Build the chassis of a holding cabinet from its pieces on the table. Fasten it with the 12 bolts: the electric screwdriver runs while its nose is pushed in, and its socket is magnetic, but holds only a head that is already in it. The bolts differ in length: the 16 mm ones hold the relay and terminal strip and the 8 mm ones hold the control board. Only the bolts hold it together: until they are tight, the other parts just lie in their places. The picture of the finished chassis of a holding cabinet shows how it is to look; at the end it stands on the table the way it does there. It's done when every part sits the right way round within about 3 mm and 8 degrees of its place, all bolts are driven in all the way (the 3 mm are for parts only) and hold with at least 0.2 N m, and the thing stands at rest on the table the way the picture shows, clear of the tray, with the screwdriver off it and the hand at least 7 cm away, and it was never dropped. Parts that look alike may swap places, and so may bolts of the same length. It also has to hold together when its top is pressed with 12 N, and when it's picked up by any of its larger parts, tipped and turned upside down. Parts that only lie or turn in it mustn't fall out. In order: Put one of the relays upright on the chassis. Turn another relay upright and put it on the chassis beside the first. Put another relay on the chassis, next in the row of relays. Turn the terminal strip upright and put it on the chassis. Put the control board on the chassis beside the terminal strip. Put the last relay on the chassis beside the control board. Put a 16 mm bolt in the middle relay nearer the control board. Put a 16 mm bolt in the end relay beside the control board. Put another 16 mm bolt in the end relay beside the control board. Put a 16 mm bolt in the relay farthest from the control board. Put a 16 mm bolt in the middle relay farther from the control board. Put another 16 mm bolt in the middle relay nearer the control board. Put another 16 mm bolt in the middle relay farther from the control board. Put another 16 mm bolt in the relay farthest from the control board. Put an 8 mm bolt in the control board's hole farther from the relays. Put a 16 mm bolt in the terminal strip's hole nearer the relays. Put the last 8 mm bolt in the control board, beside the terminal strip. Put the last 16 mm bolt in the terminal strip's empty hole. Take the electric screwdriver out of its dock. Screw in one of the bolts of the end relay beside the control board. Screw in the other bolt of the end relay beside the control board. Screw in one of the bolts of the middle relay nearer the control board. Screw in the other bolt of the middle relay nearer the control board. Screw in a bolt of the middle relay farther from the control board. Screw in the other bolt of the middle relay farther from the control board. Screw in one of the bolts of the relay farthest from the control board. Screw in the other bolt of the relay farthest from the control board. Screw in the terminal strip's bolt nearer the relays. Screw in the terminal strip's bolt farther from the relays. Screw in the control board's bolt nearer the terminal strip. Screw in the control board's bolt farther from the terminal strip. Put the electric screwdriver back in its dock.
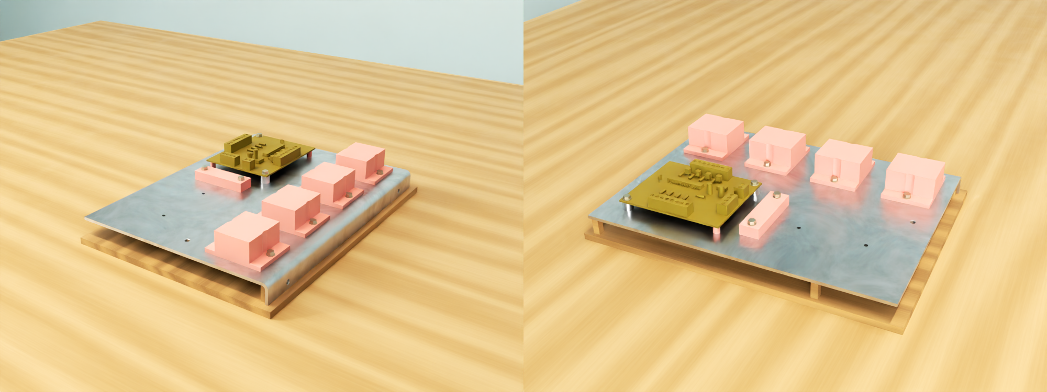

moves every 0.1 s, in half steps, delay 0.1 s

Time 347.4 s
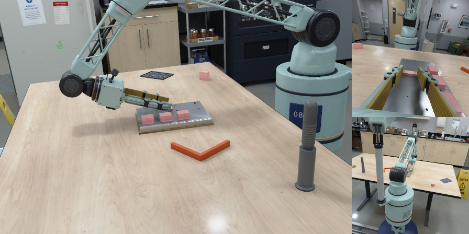C522 R481625590592535517518501402053e484514597

R500506500
hold
hold
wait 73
R502504501499500502515
R502504501499500502509
